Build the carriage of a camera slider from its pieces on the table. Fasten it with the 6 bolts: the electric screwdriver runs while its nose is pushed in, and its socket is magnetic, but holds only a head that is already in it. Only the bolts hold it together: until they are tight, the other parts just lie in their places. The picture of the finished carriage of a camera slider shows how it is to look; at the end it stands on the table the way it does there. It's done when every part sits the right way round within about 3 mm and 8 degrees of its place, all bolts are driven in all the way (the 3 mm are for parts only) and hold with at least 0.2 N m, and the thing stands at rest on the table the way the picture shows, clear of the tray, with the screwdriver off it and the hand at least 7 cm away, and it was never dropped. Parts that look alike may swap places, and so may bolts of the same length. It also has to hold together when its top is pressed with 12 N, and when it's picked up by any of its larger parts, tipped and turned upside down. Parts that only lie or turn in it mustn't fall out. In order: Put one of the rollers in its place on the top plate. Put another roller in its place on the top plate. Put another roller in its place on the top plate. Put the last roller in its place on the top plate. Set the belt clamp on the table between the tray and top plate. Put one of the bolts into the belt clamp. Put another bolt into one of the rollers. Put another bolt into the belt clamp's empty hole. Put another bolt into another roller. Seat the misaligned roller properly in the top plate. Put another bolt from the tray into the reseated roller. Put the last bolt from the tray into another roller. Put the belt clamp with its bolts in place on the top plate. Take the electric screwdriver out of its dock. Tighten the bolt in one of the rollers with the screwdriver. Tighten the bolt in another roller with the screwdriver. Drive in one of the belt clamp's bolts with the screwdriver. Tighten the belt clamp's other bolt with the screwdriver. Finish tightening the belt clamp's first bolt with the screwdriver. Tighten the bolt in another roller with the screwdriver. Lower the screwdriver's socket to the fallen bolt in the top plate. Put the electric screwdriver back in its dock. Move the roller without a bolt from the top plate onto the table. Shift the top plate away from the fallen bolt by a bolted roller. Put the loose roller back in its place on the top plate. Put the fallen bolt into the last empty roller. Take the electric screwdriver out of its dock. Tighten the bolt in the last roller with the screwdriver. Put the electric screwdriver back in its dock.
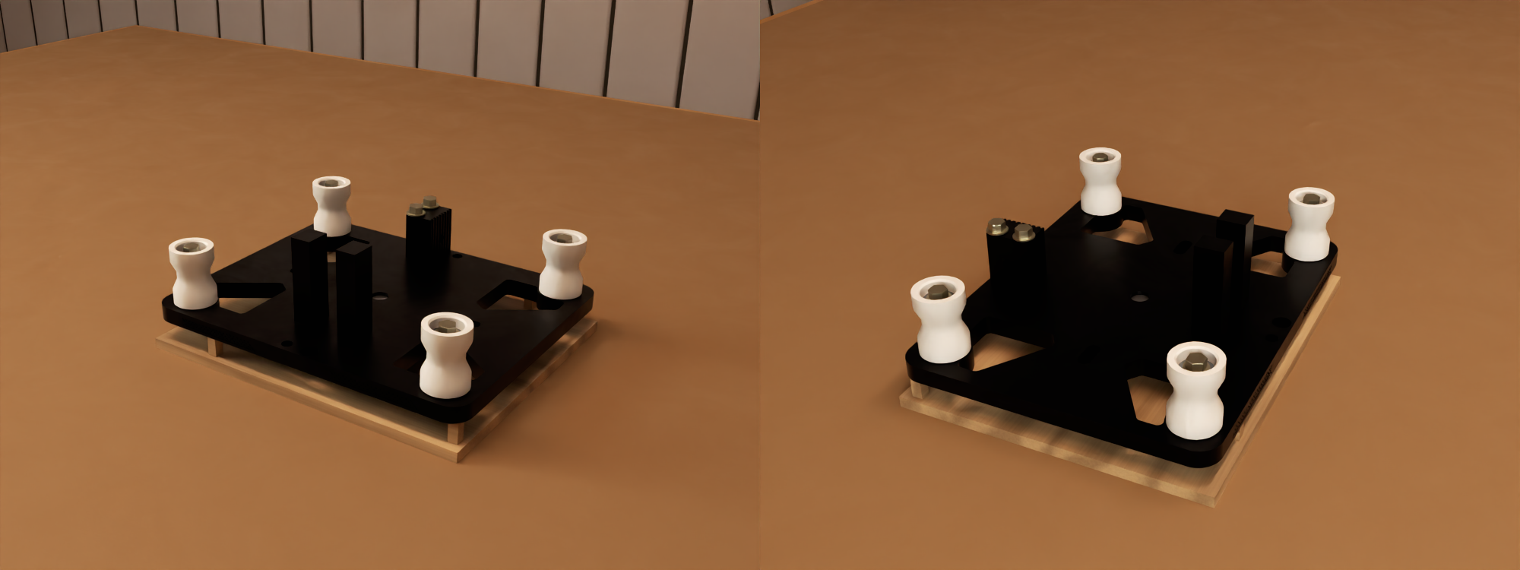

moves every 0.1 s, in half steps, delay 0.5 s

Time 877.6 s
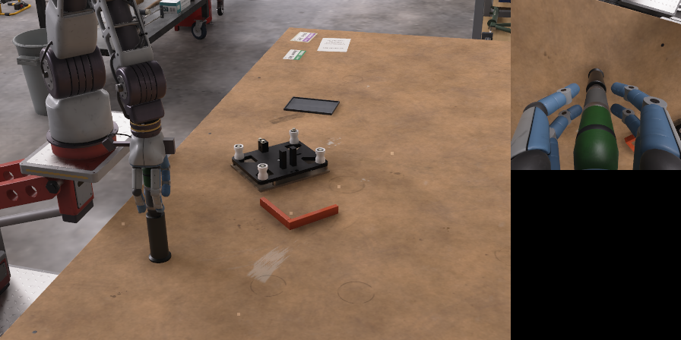C528 R441700597500600500508500600045t519469647i518531647m482531647r482470646e409565649

Rt500505500i500495500m500495500r500505500
Rt500505500i500495500m500495500r500506500
Rt500505500i500495500m500495500r500506500
Rt500505500i500495500m500495500r500506500
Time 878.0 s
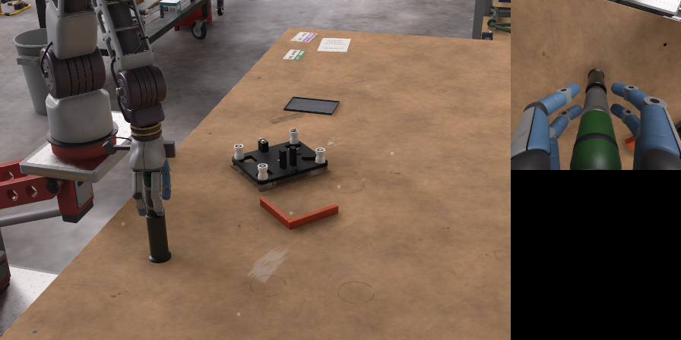C528 R441701597500600500508500600043t519470647i518530647m482530647r482470647e409565649

Rt500505500i500495500m500495500r500506500
Rt500505500i500495500m500495500r500506500
Rt500505500i500495500m500495500r500506500
Rt500505500i500495500m500495500r500506500
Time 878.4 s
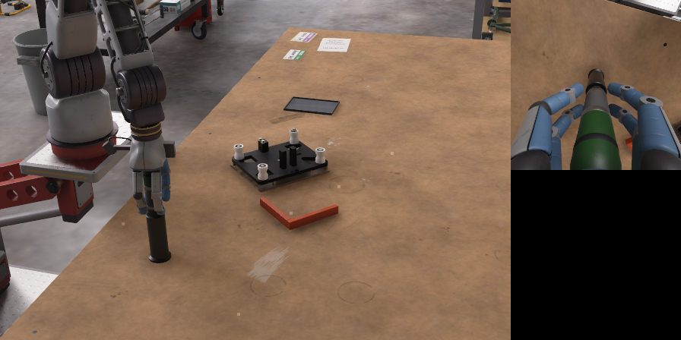C528 R441701597500600500508500600030t519477647i518524647m482524647r482476647e409565649

Rt500505500i500495500m500495500r500506500
Rt500501500i500499500m500495500r500506500
Rm500495500r500507499
Rt500504498i500495498m500497499r500505498
